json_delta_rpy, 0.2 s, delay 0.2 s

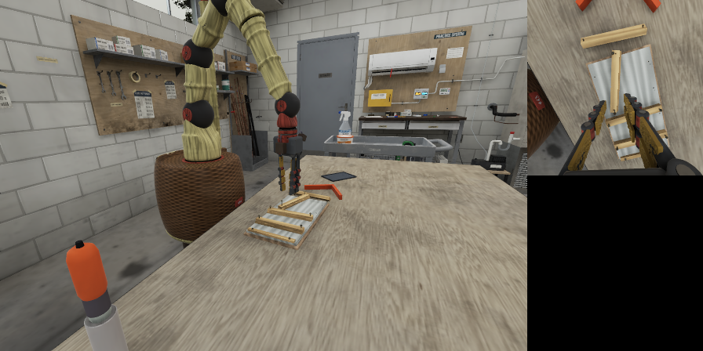R 449 -62 851, 1 0 -100, 95 -31 1, 36. Base. Camera 712 -817 1141, -41 86 -29, 91 42 -3

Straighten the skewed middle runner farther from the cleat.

{"arm": {"position": {"x": 0.1, "y": -0.2, "z": 3.2}, "rotation": {"roll": 0.0, "pitch": 0.1, "yaw": 0.5}, "grip": 0.31}}
